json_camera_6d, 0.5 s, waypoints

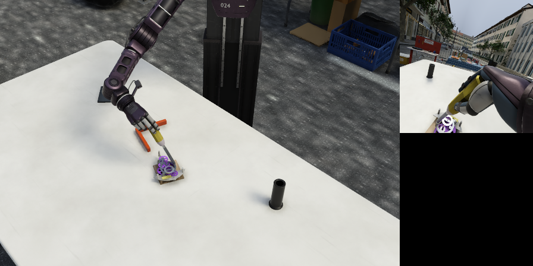R -153 -14 1478, 58 71 40, 35 22 -91, 20, tips 13 13 105, 21 44 106, 4 48 106, -8 37 47, -18 35 43. Base. Camera 1164, 1 -75 -66
{"arm": {"position": [-0.153, -0.014, 1.478], "rotation": [0.734, -0.669, 0.115, 0.347, 0.224, -0.911], "gripper": 0.020, "thumb": [0.013, 0.013, 0.105], "index": [0.021, 0.044, 0.106], "middle": [0.004, 0.048, 0.106], "ring": [-0.008, 0.037, 0.047], "little": [-0.018, 0.035, 0.043]}, "base": [0.000, 0.000, 0.000]}

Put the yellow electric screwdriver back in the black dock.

{"arm": {"position": [-0.149, -0.026, 1.468], "rotation": [0.740, -0.662, 0.116, 0.354, 0.237, -0.905], "gripper": 0.005, "thumb": [0.013, 0.028, 0.102], "index": [0.020, 0.041, 0.104], "middle": [0.004, 0.037, 0.101], "ring": [-0.008, 0.037, 0.047], "little": [-0.018, 0.035, 0.043]}, "base": [0.000, 0.000, 0.001]}
